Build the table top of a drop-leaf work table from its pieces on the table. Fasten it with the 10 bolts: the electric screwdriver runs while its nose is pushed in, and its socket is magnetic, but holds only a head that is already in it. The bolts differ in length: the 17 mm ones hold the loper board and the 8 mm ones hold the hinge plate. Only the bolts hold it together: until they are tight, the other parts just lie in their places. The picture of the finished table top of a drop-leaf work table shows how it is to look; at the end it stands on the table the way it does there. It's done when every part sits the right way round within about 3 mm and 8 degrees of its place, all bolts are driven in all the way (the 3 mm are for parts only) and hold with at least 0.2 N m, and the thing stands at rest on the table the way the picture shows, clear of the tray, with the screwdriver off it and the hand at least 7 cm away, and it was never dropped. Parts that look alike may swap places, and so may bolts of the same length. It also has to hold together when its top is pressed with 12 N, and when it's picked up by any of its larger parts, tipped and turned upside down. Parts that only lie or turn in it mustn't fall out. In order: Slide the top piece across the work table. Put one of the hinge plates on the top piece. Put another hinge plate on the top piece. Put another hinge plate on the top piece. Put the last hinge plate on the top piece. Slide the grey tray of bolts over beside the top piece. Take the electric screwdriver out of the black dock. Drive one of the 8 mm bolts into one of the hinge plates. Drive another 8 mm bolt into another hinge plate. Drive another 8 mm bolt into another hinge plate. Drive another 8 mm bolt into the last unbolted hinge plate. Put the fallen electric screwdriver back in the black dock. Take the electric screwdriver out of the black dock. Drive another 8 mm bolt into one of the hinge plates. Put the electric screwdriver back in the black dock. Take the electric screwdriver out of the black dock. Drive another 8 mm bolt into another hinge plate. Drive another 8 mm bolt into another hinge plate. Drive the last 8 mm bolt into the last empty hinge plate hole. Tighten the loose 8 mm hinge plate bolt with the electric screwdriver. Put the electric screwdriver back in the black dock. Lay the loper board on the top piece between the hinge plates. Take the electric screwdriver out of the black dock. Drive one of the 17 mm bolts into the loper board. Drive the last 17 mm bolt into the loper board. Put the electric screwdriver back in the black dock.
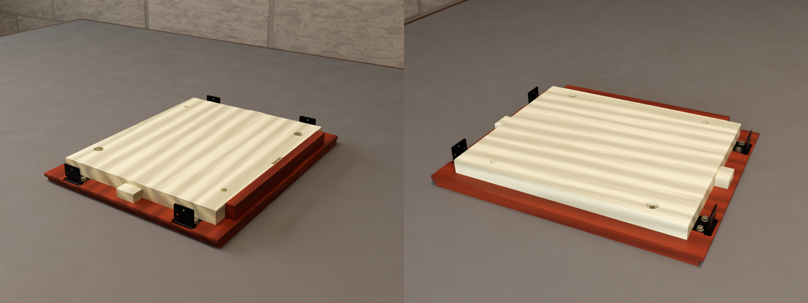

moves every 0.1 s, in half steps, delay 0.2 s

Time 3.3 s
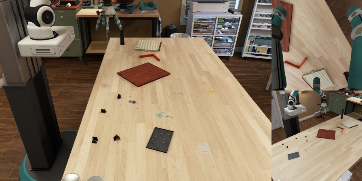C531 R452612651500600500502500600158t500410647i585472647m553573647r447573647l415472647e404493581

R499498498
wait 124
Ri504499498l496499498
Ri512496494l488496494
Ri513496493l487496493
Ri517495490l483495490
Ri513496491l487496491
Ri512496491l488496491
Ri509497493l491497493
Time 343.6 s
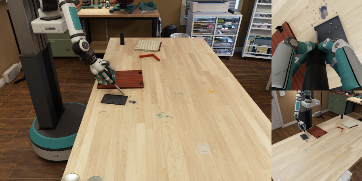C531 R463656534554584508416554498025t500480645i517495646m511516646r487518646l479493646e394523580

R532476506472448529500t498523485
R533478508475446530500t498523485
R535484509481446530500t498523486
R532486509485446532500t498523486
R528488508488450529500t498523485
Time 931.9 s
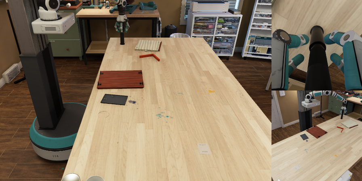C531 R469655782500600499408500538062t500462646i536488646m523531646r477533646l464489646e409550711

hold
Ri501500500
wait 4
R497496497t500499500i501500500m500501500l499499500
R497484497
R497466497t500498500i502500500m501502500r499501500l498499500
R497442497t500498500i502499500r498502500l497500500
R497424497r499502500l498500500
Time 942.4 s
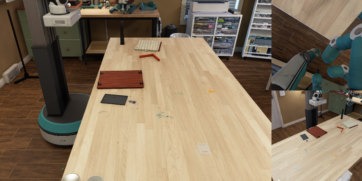C531 R472624826500600498407500538020t500500646i526491609m516522608r484522608l474491609e408532751

hold
hold
hold
hold
hold
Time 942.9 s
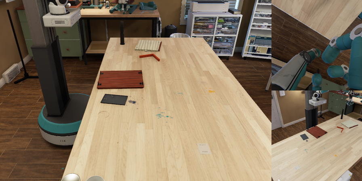C531 R472623826500600498407500538020t500500646i526491609m516522608r484522608l474491609e409533751

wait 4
R499498496
R509504486
R523510475
R542520460
R556526449
R562530440
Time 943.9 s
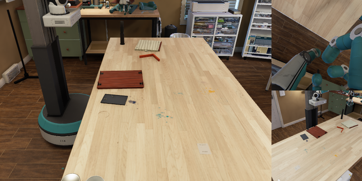C531 R476625822500600498407500538020t500500646i526491609m516522608r484522608l474491609e410534750

R563532435500500497500
R561534430500502497500
R559532430499504496500
R555534426499504496500
R551536424499504493500
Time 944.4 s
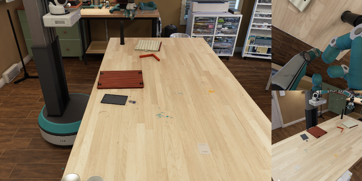C531 R494635806500600498408501539020t500500646i526491609m516522608r484522608l474491609e419538744

R545536421499506493500
R542534421501506492500
R538534416499506490500
R534534414499508490500
R534536414499508490500
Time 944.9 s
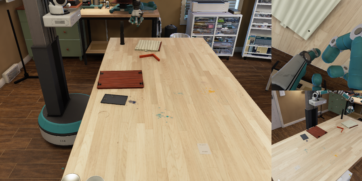C531 R507645785506600498410507543020t500500646i526491609m516522608r484522608l474491609e425539736

R536536413498508489500
R534534414498508489500
R533534413499508490500
R532534411501508489500
R533534413501508489500
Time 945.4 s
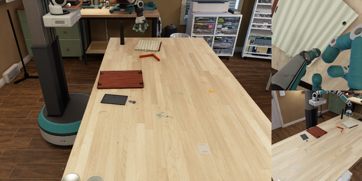C531 R518656762515599496415515550020t500500646i526491609m516522608r484522608l474491609e430538727

R533534413501508489500
R533536413499508490500
R533536416499508490500
R531538423499508490500
R519548443501506492500
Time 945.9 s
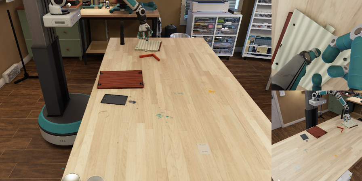C531 R528666738524597495420523556020t500500646i526491609m516522608r484522608l474491609e436541716

R511558467500504494500
R502558485
R500550494
R497536497
R496524498
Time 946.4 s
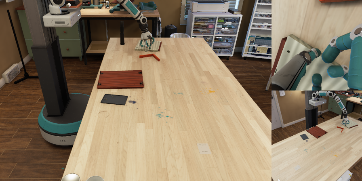C531 R532681727528596494424526559020t500500646i526491609m516522608r484522608l474491609e440551711

R497510500
hold
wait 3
R497498500
R491498508
R483498514
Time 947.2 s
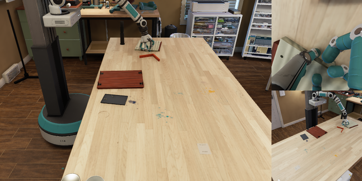C531 R532685728528596494424526559020t500500646i526491609m516522608r484522608l474491609e441556711

R476496518500504500500t500501500
R468496518500508500500
R459496517500514500500t500502499
R449498515500518500500t500506497
R445498513500518500500
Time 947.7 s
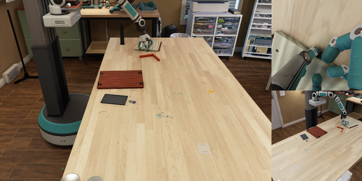C531 R527685731528596493426526561023t500495649i526491609m516522608r484522608l474491609e440553714

R447498515500518500500t500507496
R448500516500520500500t500508496
R449500518500520500500t500509496
R449500518501520502500t500509495
R449500518500520503500
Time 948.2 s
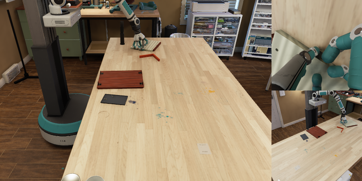C531 R515685735527595488437527573022t500496648i526491609m516522608r484522608l474491609e436547719

R452500521498520501500t500507496
R454500524500518500500t500506496
R460500519500514500500
R471498512500510500500
R483492499501506502500t500505497
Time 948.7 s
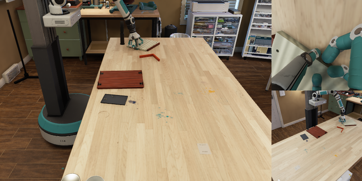C531 R503685741525595484452527583020t500500647i526491609m516522608r484522608l474491609e433543725

R494484487t500504498
R500466484
R502448487t500498501
R502426493t500495503
R497420497
